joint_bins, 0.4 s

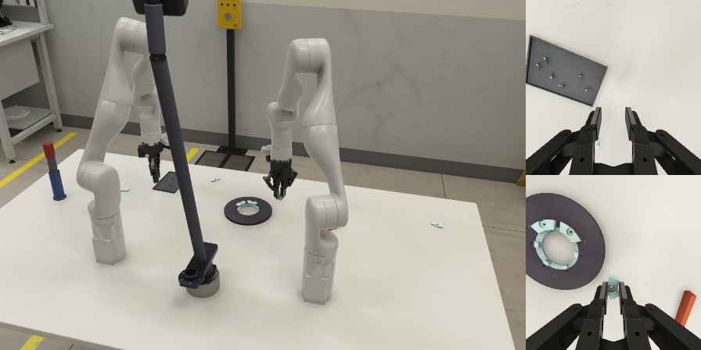R joints 26 34 -1 107 1 40 12, 448 -134 86, 0 0 -100, 64 -77 0, 16. L joints 19 29 29 119 -23 38 96, 431 340 95, 0 -1 -100, -94 -33 0, 34. Camera -1001 -411 991, 85 20 -49, 24 -97 2

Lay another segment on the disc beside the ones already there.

174 135 135 111 122 138 71 19 81 134 135 122 122 131 160 103
